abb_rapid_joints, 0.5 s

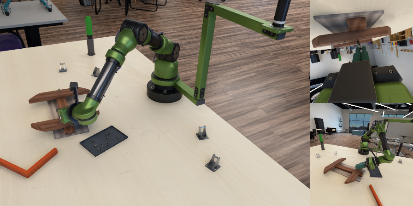R joints -34 54 -5 79 -84 100 -74, 473 75 82, 15 -87 -46, 99 16 2, 6. Camera 602 977 674, -42 -74 -54, -88 47 3
MoveAbsJ [-34.0,54.4,-4.6,78.7,-84.1,100.5,-74.2], vmax, fine, tool0;
g_MoveTo 5.9;

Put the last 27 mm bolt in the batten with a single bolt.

MoveAbsJ [-42.5,64.9,-13.7,72.2,-91.4,112.1,-78.2], vmax, fine, tool0;
g_MoveTo 0.1;
